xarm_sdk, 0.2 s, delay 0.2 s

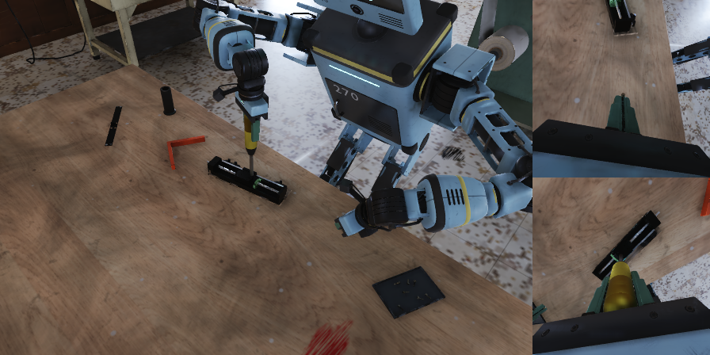R 471 -117 207, 0 0 -100, -34 -94 0, 35. L 477 216 92, -13 -55 -83, -98 22 1, 2. Base. Camera 1092 535 879, -53 -50 -68, -70 72 1
right.set_servo_cartesian([471.2, -117.0, 207.4, -179.9, -0.1, -20.1])
right.set_gripper_position(272)
left.set_servo_cartesian([477.1, 215.5, 92.5, 179.5, -34.3, -102.4])
left.set_gripper_position(14)
base.move(0.0, 0.0, 0.0)

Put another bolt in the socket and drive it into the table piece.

right.set_servo_cartesian([471.1, -117.0, 204.2, -179.9, 0.2, -20.2])
right.set_gripper_position(194)
left.set_servo_cartesian([501.1, 122.4, 94.2, 180.3, -58.6, -85.5])
left.set_gripper_position(0)
